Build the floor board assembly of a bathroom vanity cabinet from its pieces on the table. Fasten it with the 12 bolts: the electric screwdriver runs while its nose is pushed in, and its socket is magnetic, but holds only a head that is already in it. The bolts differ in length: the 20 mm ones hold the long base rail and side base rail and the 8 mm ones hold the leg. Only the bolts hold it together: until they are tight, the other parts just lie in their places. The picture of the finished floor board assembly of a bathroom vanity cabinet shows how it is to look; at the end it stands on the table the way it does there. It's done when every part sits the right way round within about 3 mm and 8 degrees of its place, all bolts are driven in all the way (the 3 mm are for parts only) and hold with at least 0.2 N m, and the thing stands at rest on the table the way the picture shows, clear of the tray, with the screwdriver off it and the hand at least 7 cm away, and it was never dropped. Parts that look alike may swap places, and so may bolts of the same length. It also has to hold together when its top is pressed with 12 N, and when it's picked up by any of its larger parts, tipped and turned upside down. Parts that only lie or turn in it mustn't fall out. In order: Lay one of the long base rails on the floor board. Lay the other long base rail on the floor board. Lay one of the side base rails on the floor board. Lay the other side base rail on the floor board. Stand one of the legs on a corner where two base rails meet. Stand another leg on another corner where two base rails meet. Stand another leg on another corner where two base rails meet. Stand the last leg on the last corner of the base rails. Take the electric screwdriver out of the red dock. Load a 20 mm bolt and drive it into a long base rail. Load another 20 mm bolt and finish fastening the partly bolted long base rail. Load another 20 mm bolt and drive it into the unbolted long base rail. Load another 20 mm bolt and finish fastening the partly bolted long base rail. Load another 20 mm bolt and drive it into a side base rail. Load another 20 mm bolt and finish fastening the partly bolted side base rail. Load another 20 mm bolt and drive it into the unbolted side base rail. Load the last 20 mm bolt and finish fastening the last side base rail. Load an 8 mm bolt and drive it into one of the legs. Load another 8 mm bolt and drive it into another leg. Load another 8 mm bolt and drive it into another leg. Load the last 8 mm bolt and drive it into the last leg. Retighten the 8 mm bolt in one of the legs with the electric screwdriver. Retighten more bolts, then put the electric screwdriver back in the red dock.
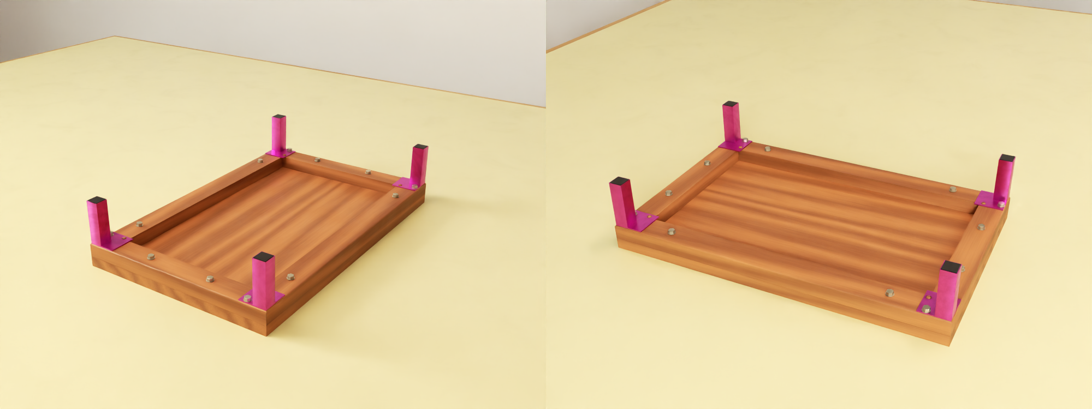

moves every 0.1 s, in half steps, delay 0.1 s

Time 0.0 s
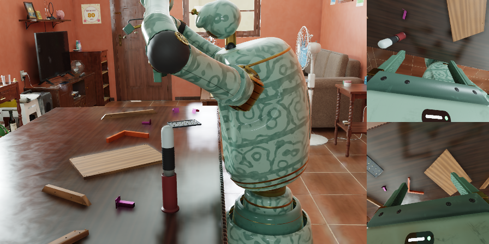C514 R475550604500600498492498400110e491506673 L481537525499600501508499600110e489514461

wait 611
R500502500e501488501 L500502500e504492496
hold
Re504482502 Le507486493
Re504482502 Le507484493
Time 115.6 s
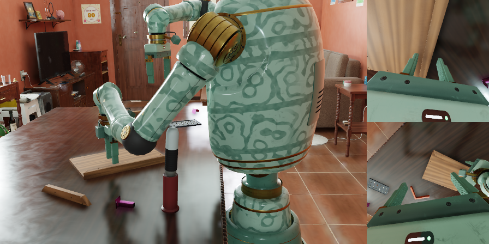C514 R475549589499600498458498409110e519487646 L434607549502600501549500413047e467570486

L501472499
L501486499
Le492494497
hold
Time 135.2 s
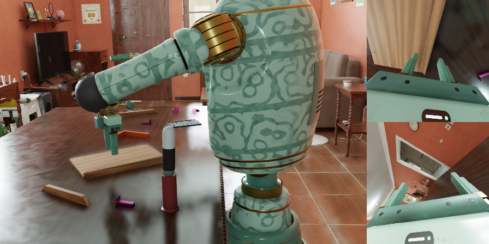C514 R425543612408502461478581555110e545541655 L434601549502600500549499413050e443539477

R530646690431586433500e532534490
R548624668437584443500
R560606646441580451500e506522489
R564582623447576457500
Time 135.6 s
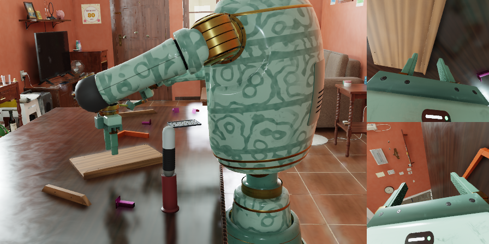C514 R430574654410542511542591497110e552547654 L434601549502600500549499413050e443539477

R566568602451574461500e486514488
R569554581455570465500e482516486
R571546560455564468500e481512488
R572540543458558468500e479510489
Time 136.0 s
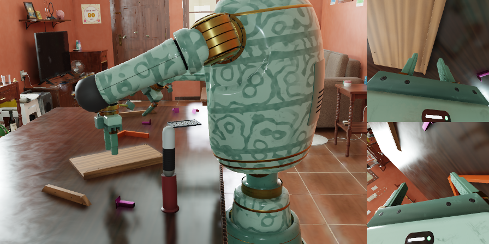C514 R444590677438573530548565440110e551550652 L434601549502600500549499413050e443539477

R571534527462552470500e479508489
R567530514464548473500e482508489
R564524504467542473500
R560520497471534475500e483506491
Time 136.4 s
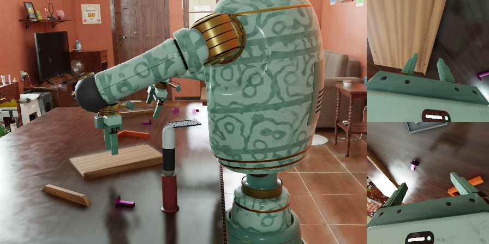C514 R459598683467591523528533410110e547552650 L434601549502600500549499413050e443539477

R551514494474530478500
R546514491477526481500e486506491
R540508490481520482500
R533508489482516484500e489504494
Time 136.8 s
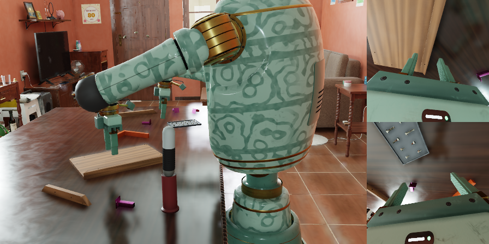C514 R471602682486599509510511401110e545553648 L434601549502600500549499413050e443539477

R527504491485512487500
R522504494491510490500e492504494
R514500495493506493500
R510500496496504496500
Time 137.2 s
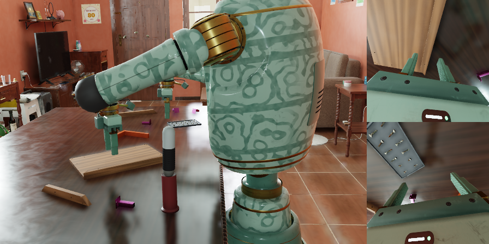C514 R477604680496600499500499400110e543554647 L434601549502600500549499413050e443539477

hold
R501500499
hold
hold
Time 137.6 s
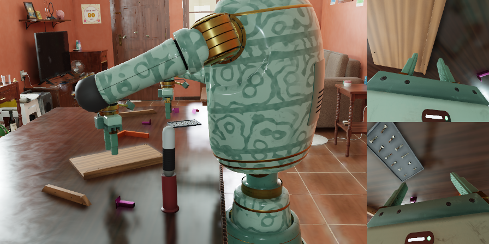C514 R478604680498600498499498400110e543554647 L434601549502600500549499413050e443539477

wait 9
B500499501
B501494503
B503486506
B504478510
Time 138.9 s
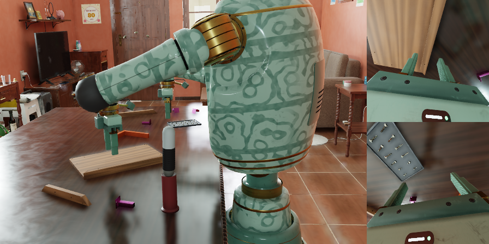C514 R478604680498600498499498400110e543554648 L434601549502600501549500413050e443539478

B505470514
B507463517
B509457521
B510451524
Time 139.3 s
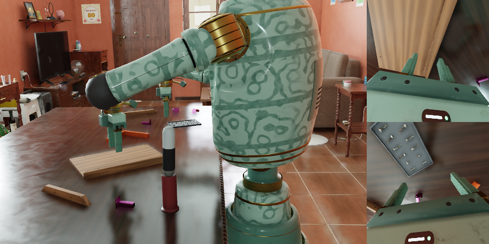C514 R475604689498600498503498400110e541554660 L437601557502600501552500415050e448539486

B511445526
B512441527
B513438529
B513436530
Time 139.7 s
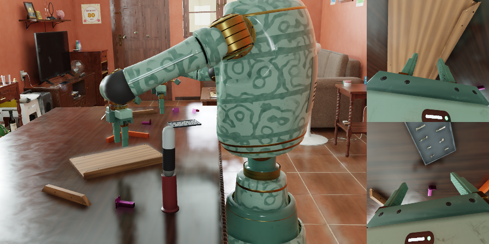C514 R466604709499600498512498401110e534554688 L440601573502600501560500420050e459539506

B513434531
B513435531
B513437530
B513439528
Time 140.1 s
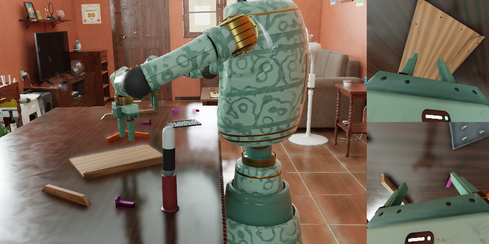C514 R457604726499600497520498402110e527554707 L442601588501600501566499425050e465539520

B512442527
B511446526
B509452523
B508458519
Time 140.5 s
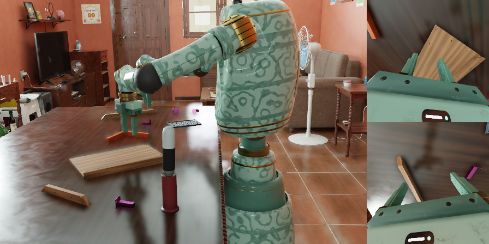C514 R446604742499600497528498404110e517554729 L442601604501600501572499431050e471539538

B507464517
B505472513
B504480509
B502488505
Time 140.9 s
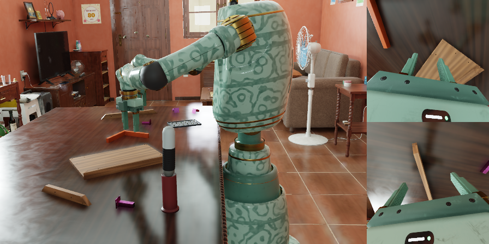C514 R439604752499600497533497406110e511554743 L442601614502600501576499435050e474539549

hold
hold
hold
hold
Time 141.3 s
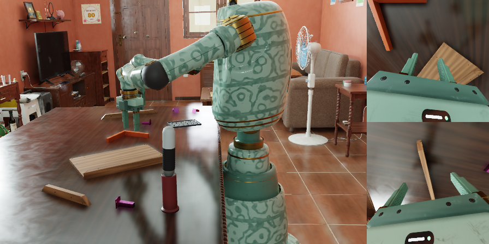C514 R437604754499600497534498406110e509554745 L442601616501600501576499435050e475539552

hold
hold
hold
hold
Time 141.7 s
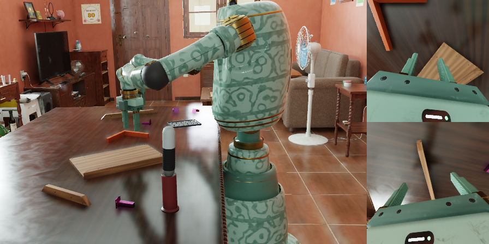C514 R437604754499600497534498406110e509554745 L442601616501600501576499435050e475539552

hold
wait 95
R500500500500500500485
R501504501
R504512502500500500460
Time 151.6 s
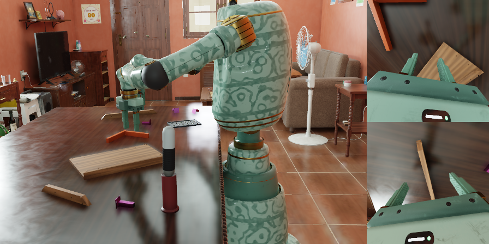C514 R437604754499600497534498406095e509554745 L442601615501600501576499435050e475539552

R506522503500500500467
R507528505500500500468
R505532506
R505532506500500500495
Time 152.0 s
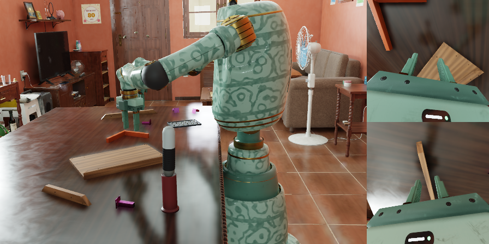C514 R438609754500600497534497406034e510555745 L442601616501600501576499435050e475539552

R504534504
R503532503
R500526500
R500516500
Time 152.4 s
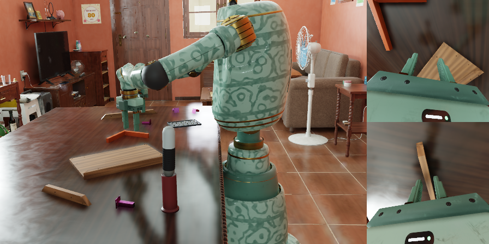C514 R439617755500600497534497406029e510557743 L442601616501600501576499435050e475539552

R500506500
hold
R501500499
R501500499500500500471
hold
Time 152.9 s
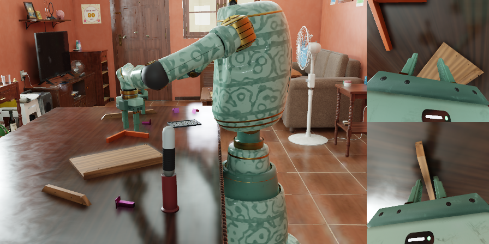C514 R439618755500600497534497406029e510557743 L442601615501600501576499435050e475539552

hold
hold
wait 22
R500496500
R500492500
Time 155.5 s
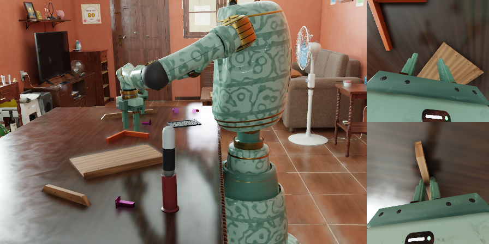C514 R439618755500600497534497406012e510557743 L442601615501600501576499435050e475539552

R501488501
R501482501
R501476499
R500470494500498503500
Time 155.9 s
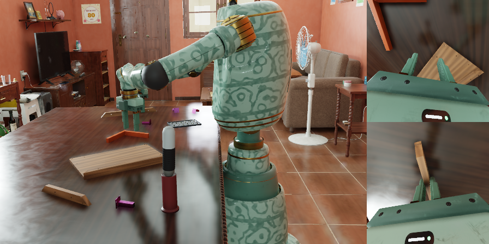C514 R439615755500600497534497406012e510557743 L442601616501600501576499435050e475539552

R501466489500494503500
R502466482500490506500
R503466473501484507500
R503470462500478508500
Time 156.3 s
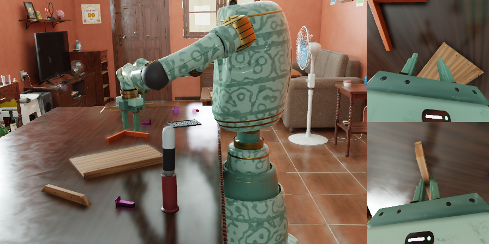C514 R439608751496600498541500409012e513557746 L442601616502600501576499435050e475539552

R502474455499474511500
R502478449501470513500
R503480443501466516500
R503482441501464516500
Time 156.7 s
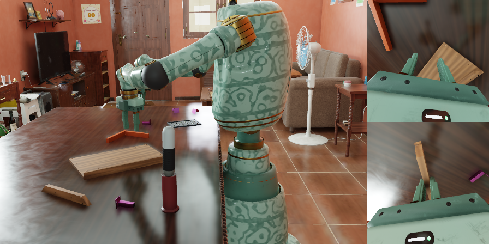C514 R439603742488599497558505418012e517558747 L442601615502600501576499435050e475539552

R501482439499464517500
R501482439499464517500
R503480441501464516500e513516491
R503478441501464516500
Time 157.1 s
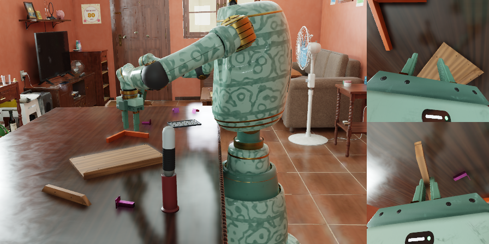C514 R439599729477597493577514437012e521561747 L442601616502600501576499435050e475539552

R503480441501466516500
R504480439501466516500
R504480436499464517500
R504480436499464517500 L504496502500496497500
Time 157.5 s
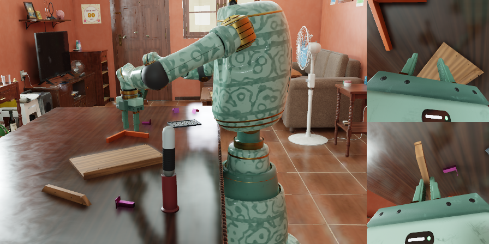C514 R440595716468594486588525460012e523563746 L442601616501600501576499435050e475539552

R506480438501464516500 L507490502500490494500
R504480439501464516500 L514484503502480490500
R504478439501466516500e499514484 L518478505503470486500
R506478438501464516500 L524468508505460479500
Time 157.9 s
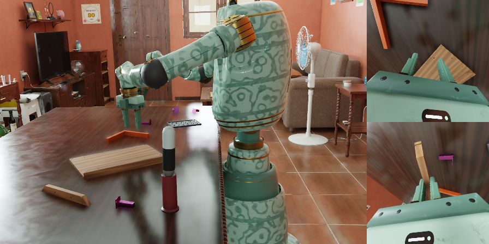C514 R440591702462589477592536485012e524565744 L444599616507600502583496444050e474538552

R506480438501464516500 L529464508505454473500
R506480438499464517500 L529460508504450472500
R505480441499466517500 L529460508504450472500
R507480439501466516500 L531458510505450473500
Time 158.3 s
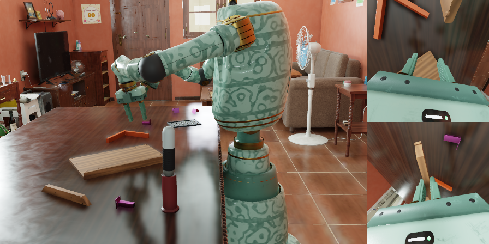C514 R441586688458585467588547510012e523568741 L450591618523597511595480476050e473533550

R506478438501464516500e490510477 L531458513507450472500
R506478438501464516500 L531460513507450472500
R506480438499464517500 L530458516506448471500
R506480438499466517500 L529458514504450472500
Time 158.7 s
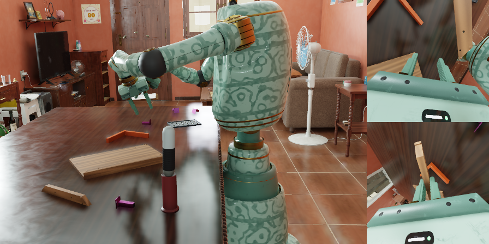C514 R442582674459580456575557533012e521569736 L457582620535590526591461511050e474529546

R507480437501466516500 L528460515505450473500
R510480437501464516500 L528458515507450472500
R508480441501466516500e483506475 L526458514507450472500
R508482447499468514500 L523458514505450473500
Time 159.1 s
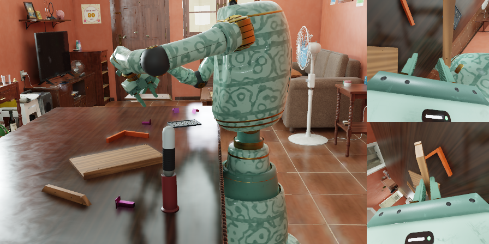C514 R444578661462575446556565551012e517570732 L463573624539581544571443541050e476526539

R506484451501472513500 L522460512505452473500
R505486461499478511500 L519464512505458476500
R504490472500484508500 L517472509505468482500
R504492483500488506500 L511480506503480489500
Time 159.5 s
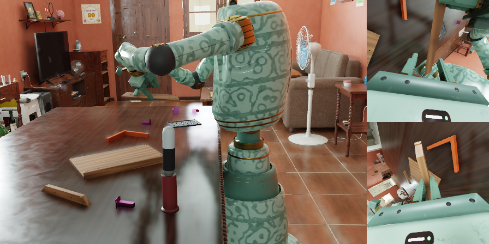C514 R445575651466572439539569560012e513570727 L468565627535572560542431559050e480525532

R503494489 L506488503502488493500
R502498496500498500500
hold
hold
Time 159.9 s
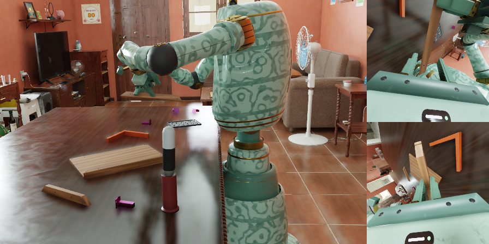C514 R445574649468572438536570562012e512570726 L469563627534570563534429561050e482524530

hold
hold
hold
hold
hold
hold
hold
hold
hold
hold
R501498499
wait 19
L501500501500500500497
L504506504500500500507
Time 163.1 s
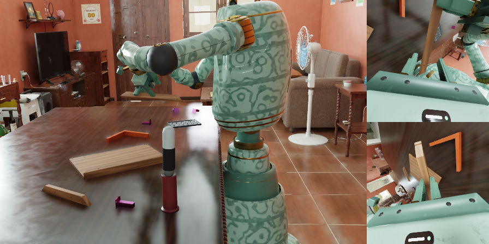C514 R445574649468572438536570562012e512570726 L469563627534570563534429561050e482524530

L508514512500498500490
L513524520500498500494
L517532528
L516534529
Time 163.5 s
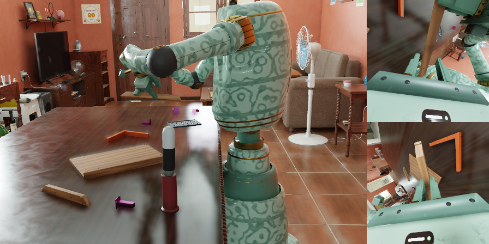C514 R445574649468572438536570562012e512570726 L471567630533570563534429561041e481526531

L513530523
L509518516
L505510509
L504504504500500500503
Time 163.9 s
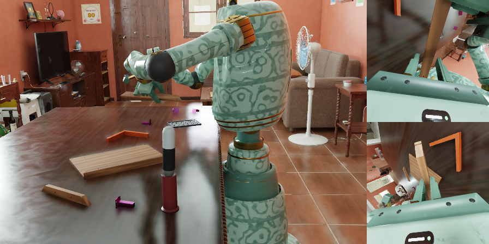C514 R445574649468572438536570562012e512570726 L473573635533570563534429561041e480530535

hold
hold
L500500500500500500460
hold
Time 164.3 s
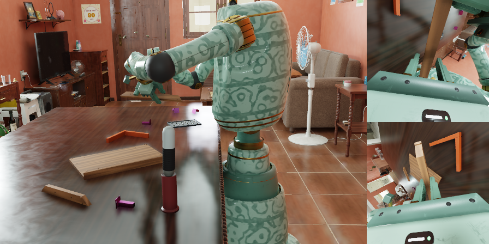C514 R445574649468572438536570562012e512570726 L474573635533570563534429561043e480531535

hold
hold
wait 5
R500500500500500500523
hold
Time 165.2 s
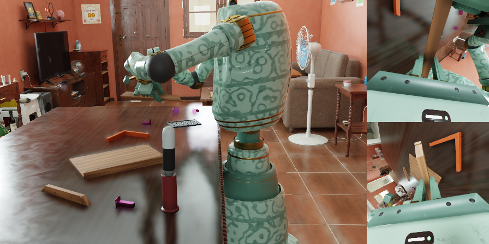C514 R445574649468572438536570562012e512570726 L473573635533570563534428561023e480531535

hold
hold
R501498501
R505488509
R512476519
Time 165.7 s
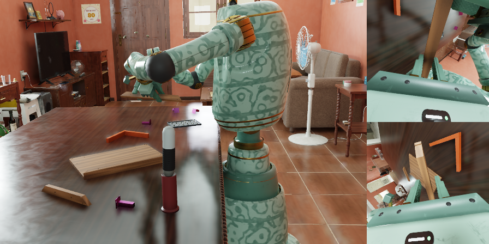C514 R445574649468572438536570562035e512570726 L473573635534570563534429561023e480531535

R523460534e503484533
R529446547
R525452542
R517466528
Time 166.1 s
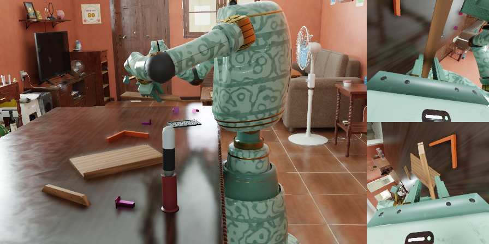C514 R450565657467572438536570562035e512566733 L474573635534570563534428561023e480531535

R509482513
hold
hold
hold
hold
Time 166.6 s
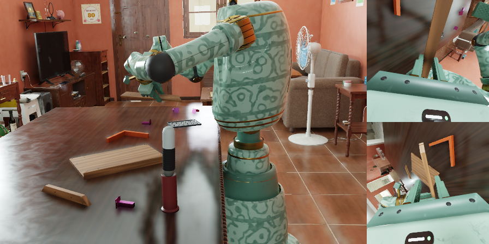C514 R452562660468572438536570562035e512563738 L473573635534570563534429561023e480531535

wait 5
L497500497500504503500
L492502491500510506500
L479508484501520510500
L468516477501532516500
L460520471499540520500
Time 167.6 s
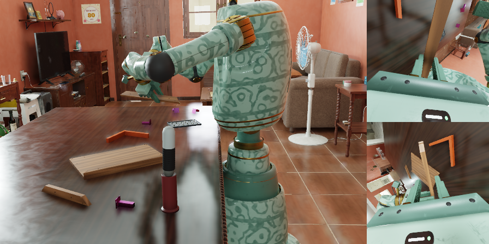C514 R452562660468572438536570562035e512563738 L471574633536571561542430558023e479531536

L451524467499548523500
L446526462499552525500
L448530461499552525500
L446530462499552525500
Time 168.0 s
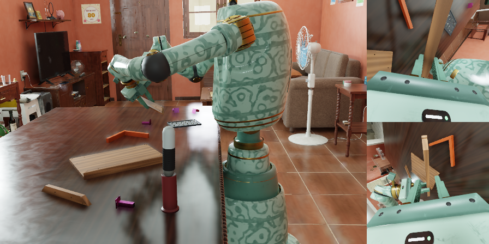C514 R452562660468572438536570562035e512563738 L460580626543577547569439538023e476531542

L445528464500552527500
L444528462499552528500
L444528462497552527500
L441526462497554527500
